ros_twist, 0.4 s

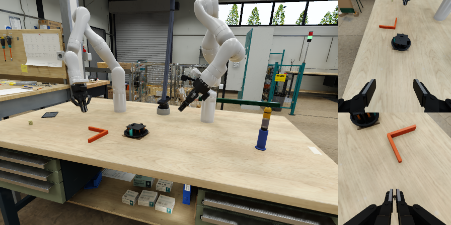R 381 -385 100, 21 37 -91, 87 -49 0, 6. L 470 234 199, 0 -61 -79, -100 0 0, 76. Camera 1278 377 410, -93 -24 -29, -26 96 3

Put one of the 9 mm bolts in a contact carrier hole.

right_twist: {linear: {x: 0.044, y: 0.216, z: 0.020}, angular: {x: 0.27, y: -0.12, z: 0.45}}
right_gripper: {position: 0.000}
left_twist: {linear: {x: 0.001, y: 0.002, z: 0.002}, angular: {x: 0.00, y: 0.00, z: 0.00}}
left_gripper: {position: 0.076}
